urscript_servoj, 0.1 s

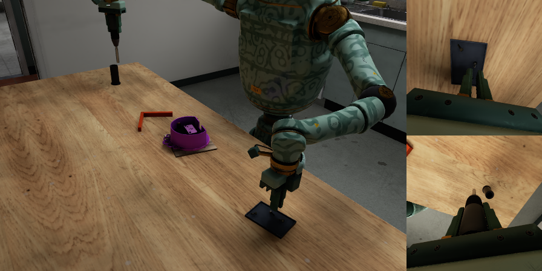R joints 130 67 -122 62 -115 113 -80, 490 -589 285, 0 0 -100, 57 -82 0, 37. L joints 47 58 -42 81 98 -105 141, 492 456 46, 0 0 -100, -100 -9 0, 10. Torso joints 297. Base. Camera 1039 873 649, -50 -70 -52, -82 57 2
servoj([2.2602, 1.1693, -2.1313, 1.0778, -2.0133, 1.9731, -1.4014]) # right
rq_move(169) # right
servoj([0.8158, 1.0066, -0.7375, 1.4161, 1.7100, -1.8259, 2.4636]) # left
rq_move(232) # left
set_torso([0.297])
set_base([0.000, 0.000, 0.0000])

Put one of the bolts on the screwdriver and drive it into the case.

servoj([2.2641, 1.1696, -2.1319, 1.0793, -2.0156, 1.9768, -1.4013]) # right
rq_move(192) # right
servoj([0.8142, 1.0061, -0.7368, 1.4151, 1.7090, -1.8234, 2.4595]) # left
